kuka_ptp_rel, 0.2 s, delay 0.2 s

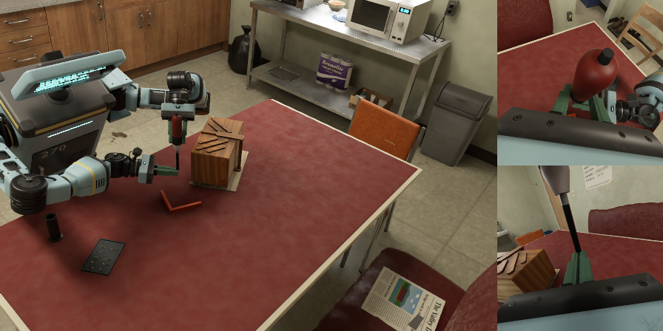R joints 118 7 -101 107 -6 -54 -82, 515 191 228, 68 73 -11, 73 -68 0, 2. L joints 109 52 -40 116 87 -86 17, 521 199 365, 52 -49 -70, -69 -73 0, 33. Torso joints 360. Base. Camera 1482 -586 1174, -51 63 -59, 73 68 8

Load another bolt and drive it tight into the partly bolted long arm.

R: PTP_REL {A1 -0.44, A2 -0.02, A3 -0.17, A4 -0.14, A5 -0.54, A6 0.03, A7 0.12}
R: GRIP(0.4)
L: GRIP(22.6)
